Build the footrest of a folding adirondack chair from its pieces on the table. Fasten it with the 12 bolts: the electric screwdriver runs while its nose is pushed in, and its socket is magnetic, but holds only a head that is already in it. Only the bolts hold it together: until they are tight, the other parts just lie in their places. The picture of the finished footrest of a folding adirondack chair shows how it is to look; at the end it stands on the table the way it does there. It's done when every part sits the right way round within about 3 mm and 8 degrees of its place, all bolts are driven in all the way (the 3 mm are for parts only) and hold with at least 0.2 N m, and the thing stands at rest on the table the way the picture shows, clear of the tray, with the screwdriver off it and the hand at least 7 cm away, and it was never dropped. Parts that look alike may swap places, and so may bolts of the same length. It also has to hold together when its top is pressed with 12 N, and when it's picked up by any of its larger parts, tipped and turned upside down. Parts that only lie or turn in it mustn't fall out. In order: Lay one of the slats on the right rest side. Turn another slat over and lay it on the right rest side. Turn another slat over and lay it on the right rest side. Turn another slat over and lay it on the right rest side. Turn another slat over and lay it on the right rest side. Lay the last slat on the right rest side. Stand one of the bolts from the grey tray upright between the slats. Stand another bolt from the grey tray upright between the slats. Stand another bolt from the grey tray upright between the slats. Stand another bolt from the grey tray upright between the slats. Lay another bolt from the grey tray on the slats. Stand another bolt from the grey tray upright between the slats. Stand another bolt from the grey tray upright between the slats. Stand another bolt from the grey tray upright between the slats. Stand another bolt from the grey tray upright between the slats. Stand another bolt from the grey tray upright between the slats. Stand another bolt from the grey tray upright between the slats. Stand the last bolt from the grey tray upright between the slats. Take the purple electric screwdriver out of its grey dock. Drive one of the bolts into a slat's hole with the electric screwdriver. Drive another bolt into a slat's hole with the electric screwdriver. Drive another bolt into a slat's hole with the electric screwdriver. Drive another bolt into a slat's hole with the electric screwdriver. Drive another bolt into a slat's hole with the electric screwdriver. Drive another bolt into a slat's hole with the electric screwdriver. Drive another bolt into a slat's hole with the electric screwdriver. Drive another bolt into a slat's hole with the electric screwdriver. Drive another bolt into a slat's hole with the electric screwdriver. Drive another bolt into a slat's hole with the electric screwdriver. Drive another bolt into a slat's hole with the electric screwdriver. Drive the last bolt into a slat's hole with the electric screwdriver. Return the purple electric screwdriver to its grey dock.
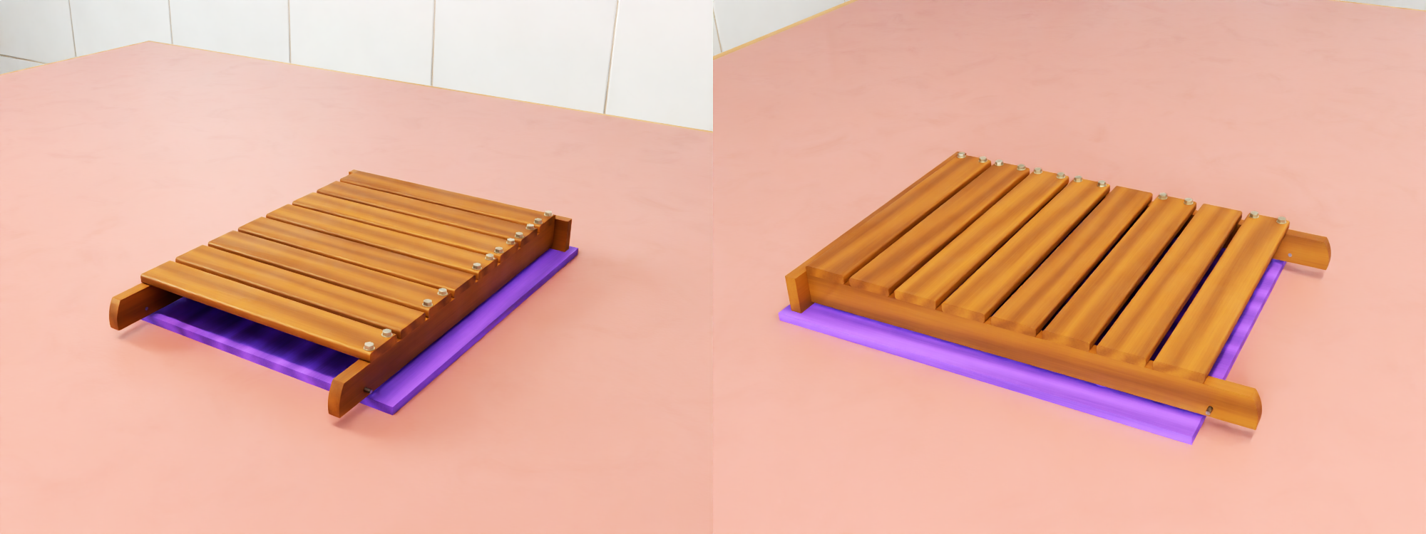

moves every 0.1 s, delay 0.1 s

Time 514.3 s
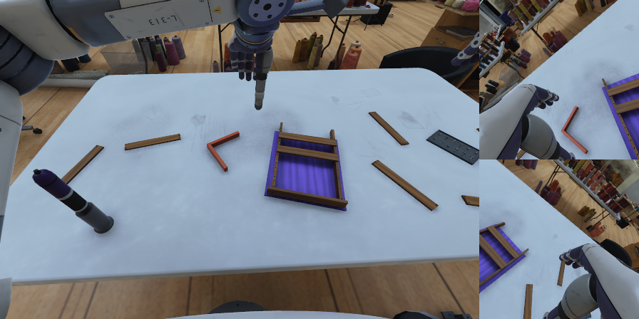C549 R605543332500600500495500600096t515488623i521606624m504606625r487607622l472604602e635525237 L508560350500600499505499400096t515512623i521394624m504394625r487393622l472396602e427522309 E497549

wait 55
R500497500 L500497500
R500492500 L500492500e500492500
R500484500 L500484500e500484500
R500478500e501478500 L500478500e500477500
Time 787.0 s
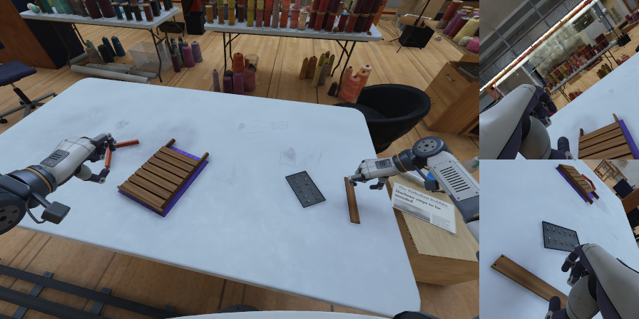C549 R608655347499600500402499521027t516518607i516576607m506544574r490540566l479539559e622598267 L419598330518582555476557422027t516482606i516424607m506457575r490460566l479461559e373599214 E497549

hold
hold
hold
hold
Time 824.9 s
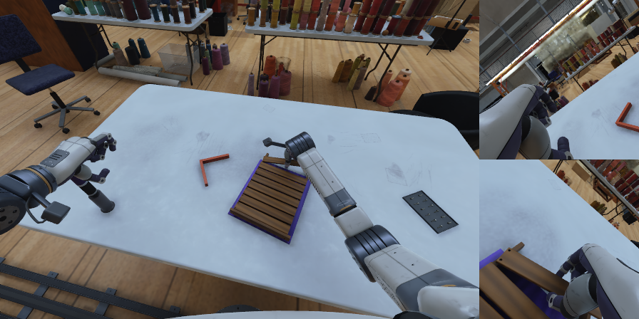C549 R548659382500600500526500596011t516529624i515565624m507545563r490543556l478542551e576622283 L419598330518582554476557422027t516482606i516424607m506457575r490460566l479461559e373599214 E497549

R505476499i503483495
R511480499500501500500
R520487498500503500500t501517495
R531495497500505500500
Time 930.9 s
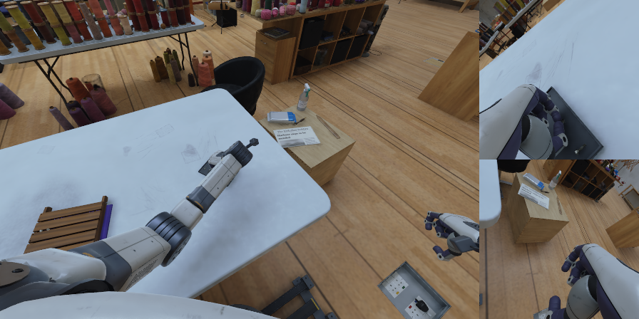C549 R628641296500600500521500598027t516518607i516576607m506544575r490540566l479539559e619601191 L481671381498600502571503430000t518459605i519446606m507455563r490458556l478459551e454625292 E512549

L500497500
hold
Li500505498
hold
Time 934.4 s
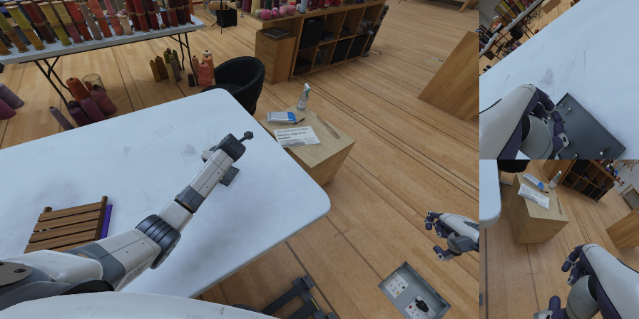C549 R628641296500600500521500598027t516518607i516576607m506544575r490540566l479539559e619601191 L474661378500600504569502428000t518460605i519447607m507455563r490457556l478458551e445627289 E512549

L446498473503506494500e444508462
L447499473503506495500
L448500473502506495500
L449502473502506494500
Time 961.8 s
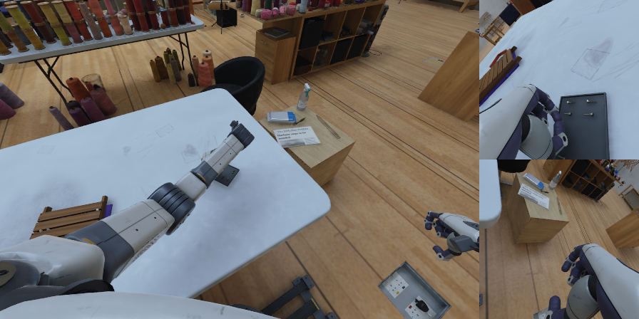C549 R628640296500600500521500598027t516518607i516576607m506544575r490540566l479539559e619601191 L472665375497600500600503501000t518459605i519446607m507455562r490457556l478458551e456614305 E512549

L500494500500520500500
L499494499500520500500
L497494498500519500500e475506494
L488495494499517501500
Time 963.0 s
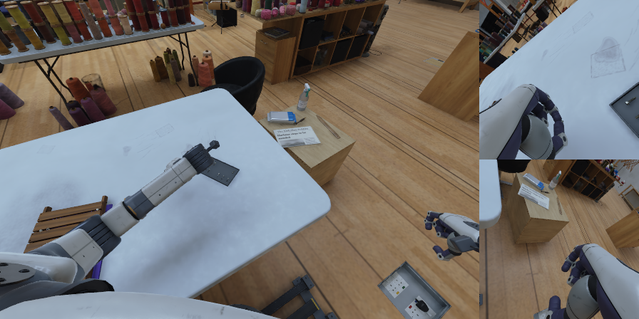C549 R628640296500600500521500598027t516518607i516576607m506544575r490540566l479539559e619601191 L442661359490599495582506444000t518459605i519446607m507455562r490457556l478458551e413621287 E512549

L451499473496509503500
L451499473496509504500e450475471
L451499473496510504500
L451500472496510504500
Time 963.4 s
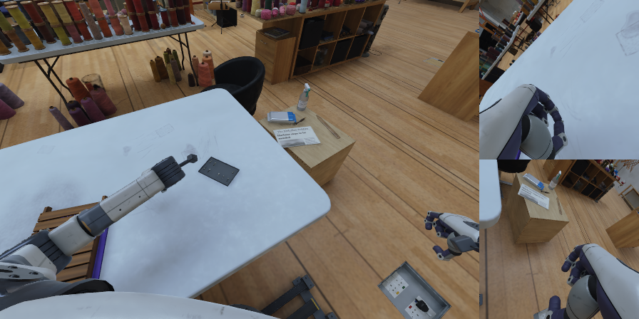C549 R628641296500600500521500598027t516518607i516576607m506544575r490540566l479539559e619601191 L422660348484598492574507433000t518459605i519446607m507455562r490457556l478458551e393615275 E512549

L451499471496510503500
L450498471496510503500
L450498471496510504500e458439479
L451498472496509504500
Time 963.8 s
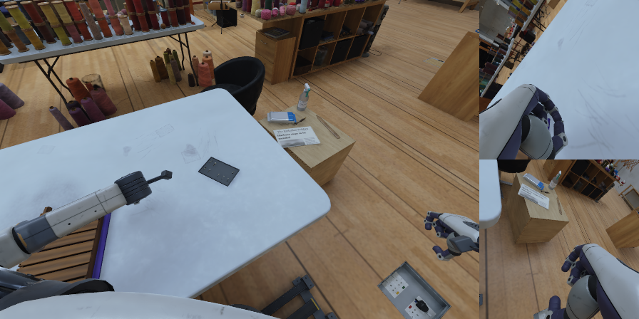C549 R628641296500600500521500598027t516518607i516576607m506544575r490540566l479539559e619601191 L403660336478597490563506423000t518459605i519446607m507455562r490457556l478458551e375598264 E512549

L451498473496509504500
L451498474497510503500
L451499475496510503500
L451500475496510503500e509413543
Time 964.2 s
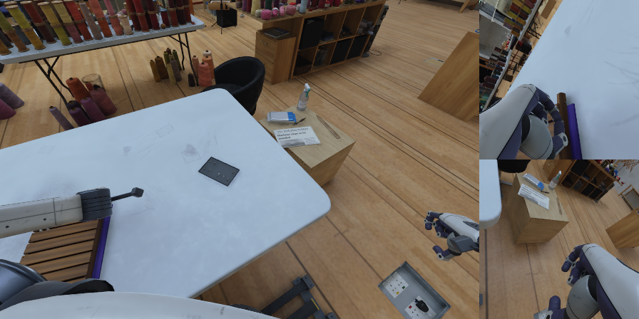C549 R628640296500600500521500598027t516518607i516576607m506544575r490540566l479539559e619601191 L381659324471595489551505414000t518459605i519446607m507455562r490457556l478458551e363558267 E512549

L449500473496510504500
L449499471496510504500
L448498470496510504500
L450498472496509503500
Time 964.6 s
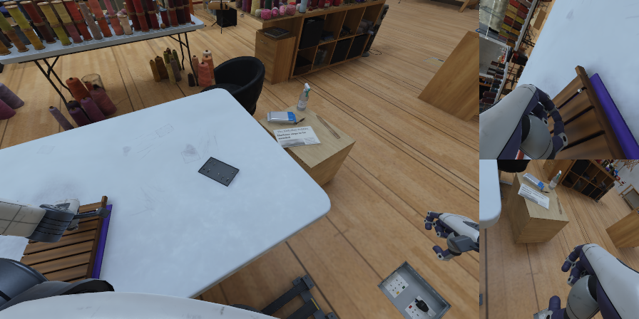C549 R628641296500600500521500598027t516518607i516576607m506544575r490540566l479539559e619601190 L363659314465593488540503408000t518459605i519446607m507455562r490457556l478458551e367540276 E512549

L454499475496509503500
L461500479497508503500e502494501
L469500483498506503500
L477499486498504502500
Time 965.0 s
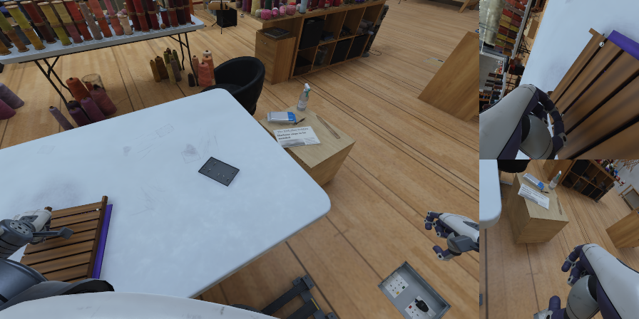C549 R628640296500600500521500598027t516518607i516576607m506544575r490540566l479539559e619601191 L344659304460591489528501404000t518459605i519446607m507455562r490457556l478458551e369534277 E512549

L485499490499503501500
L490499494
L494500497500501501500
hold
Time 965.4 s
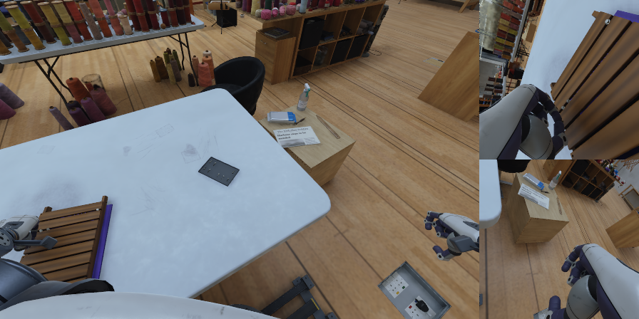C549 R628640296500600500521500598027t516518607i516576607m506544575r490540566l479539559e619601191 L340658302459590489525500403000t518459605i519446607m507455562r490457556l478458551e368533277 E512549

hold
hold
hold
Lt501495497
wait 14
L501502500
L503506501
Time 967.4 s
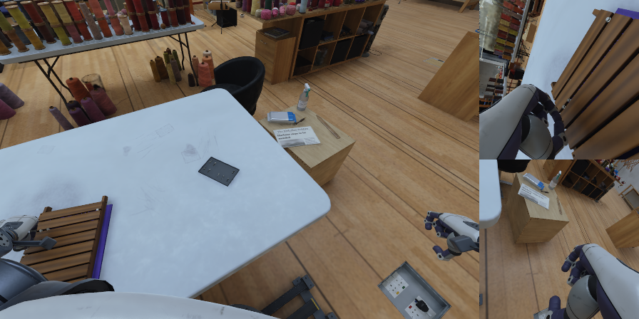C549 R628640296500600500521500598027t516518607i516576607m506544575r490540566l479539559e619601191 L339658302458590489525500403000t518459605i519446607m507455562r490457556l478458551e368533276 E512549

L504510501
L503511500
L501509500
L501506500
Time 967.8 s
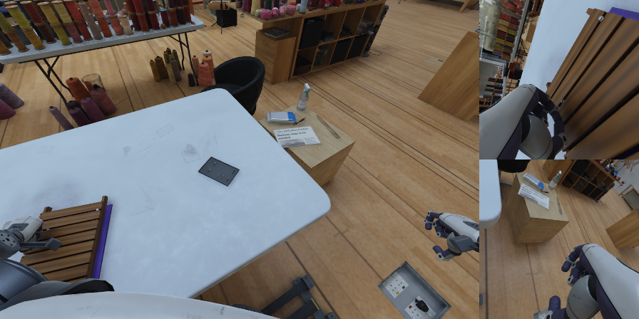C549 R628640296500600500521500598027t516518607i516576607m506544575r490540566l479539559e619601191 L340662302458590489525500403000t518459605i519446607m507455562r490457556l478458551e367537275 E512549

hold
L501502500
Lt500497499i500502499
Lt500499500i500501500
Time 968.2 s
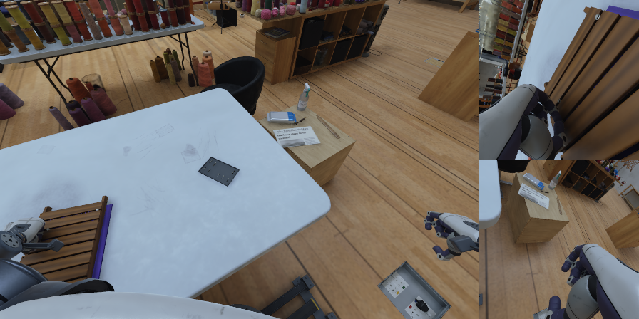C549 R628641296500600500521500598027t516518607i516576607m506544575r490540566l479539559e619601191 L341663302458590489525500403000t518459605i519446607m507455562r490457556l478458551e366538275 E512549

Lt500502500i500498500
Lt500505500i500496500
Lt500507500i499493500m500501502r500501502l500501501
Lm500501506r500502504l500502503
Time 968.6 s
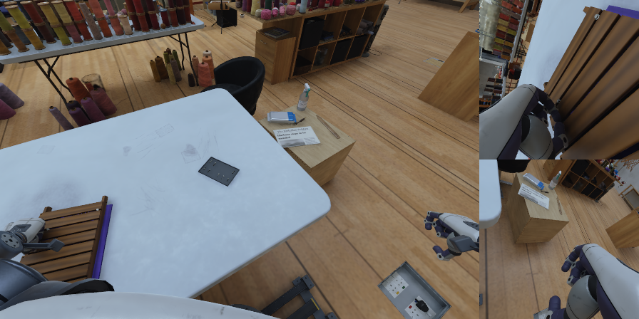C549 R628640296500600500521500598027t516518607i516576607m506544575r490540566l479539559e619601191 L341663302458590489525500403000t518462606i519444607m507455562r490457556l478458551e366538274 E512549

Lt499504501i499497501m499500507r500504505l501502506
Lm499500506r500502506l500501503
Lm500500506r500500504l500500502
Lm500501504r500499503l500500502
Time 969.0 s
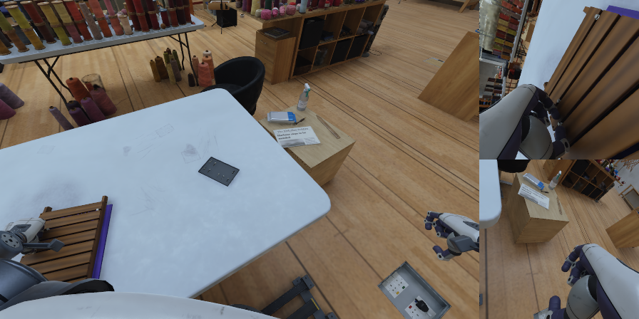C549 R628640296500600500521500598027t516518607i516576607m506544575r490540566l479539559e619601191 L341663302458590489525500403004t517467606i518439608m506456570r490460562l478460556e366538275 E512549

Lm500500502r500500502
Lm500500502r500500502
Lr500500502l500500501
Ll500500501
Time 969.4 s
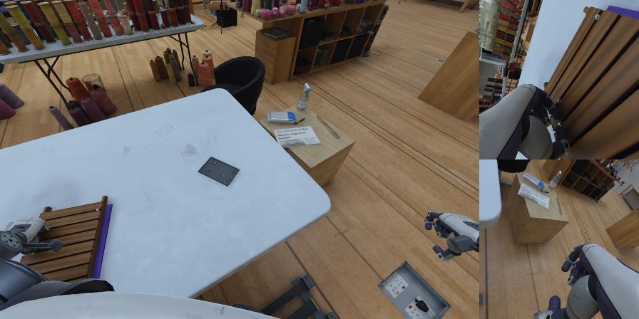C549 R628640296500600500521500598027t516518607i516576607m506544575r490540566l479539559e619601191 L341663302458590489525500403004t517467606i518439608m506457574r490460565l478460558e366538275 E512549

hold
Ll501501501
Ll501501501
hold
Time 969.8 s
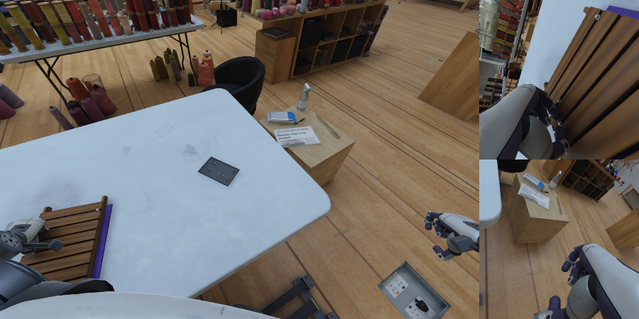C549 R628640296500600500521500598027t516518607i516576607m506544575r490540566l479539559e619601191 L341663302458590489525500403004t517467606i518439608m506457574r490460566l479461559e366538275 E512549

hold
hold
hold
hold
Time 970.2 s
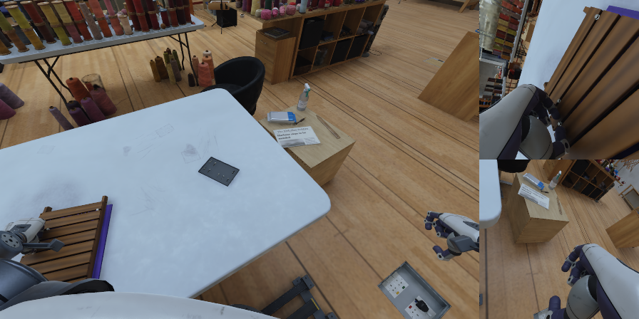C549 R628640296500600500521500598027t516518607i516576607m506544575r490540566l479539559e619601191 L341663302458590489525500403004t517467606i518439608m506457574r490460566l479461559e366538275 E512549

hold
hold
hold
hold
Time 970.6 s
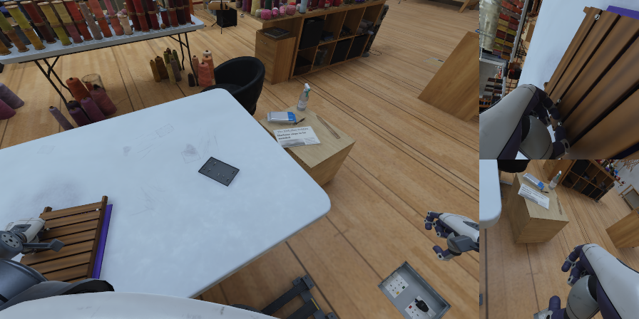C549 R628640296500600500521500598027t516518607i516576607m506544575r490540566l479539559e619601191 L341663302458590489525500403004t517467606i518439608m506457574r490460566l479461559e366538275 E512549

hold
hold
hold
hold
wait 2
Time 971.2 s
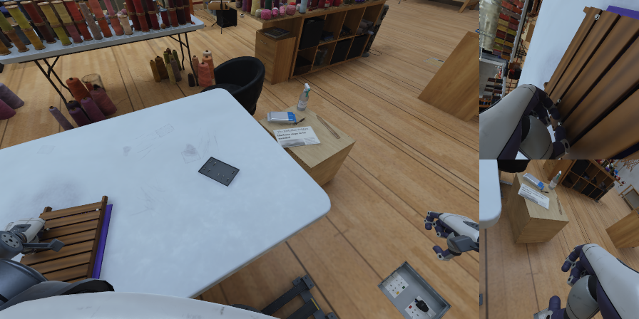C549 R628640296500600500521500598027t516518607i516576607m506544575r490540566l479539559e619601191 L341663302458590489525500403004t517467606i518439608m506457574r490460566l479461559e366538275 E512549

hold
hold
hold
hold
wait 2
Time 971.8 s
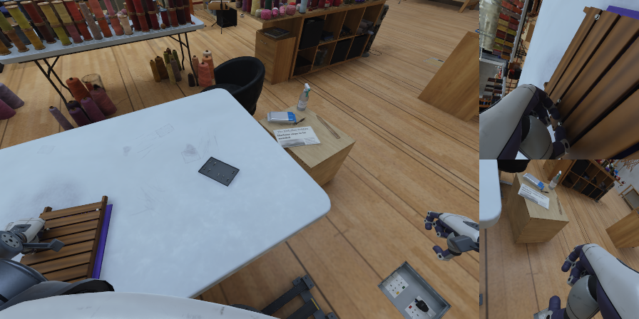C549 R628640296500600500521500598027t516518607i516576607m506544575r490540566l479539559e619601191 L341663302458590489525500403004t517467606i518439608m506457574r490460566l479461559e366538275 E512549

hold
Lt500501500i500499500
L500497500t501503500i500497500
L500493500
L499486499501500500500t500502500
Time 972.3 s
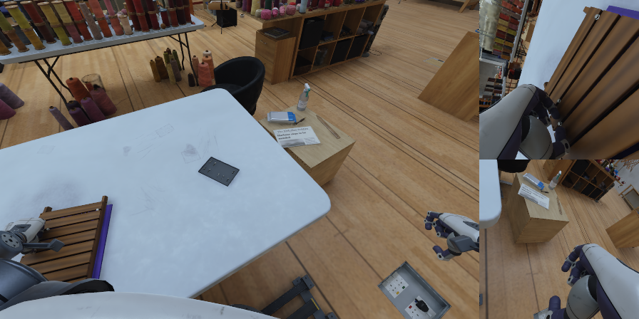C549 R628640296500600500521500598027t516518607i516576607m506544575r490540566l479539559e619601191 L341663302458590489525500403007t518469606i518437608m506457575r490460566l479461559e367537275 E512549

L499479497503500500500t499500500
L497467491507499501500i500501500
L496458484512498502500t500499500e511471504
L494451479516498503500
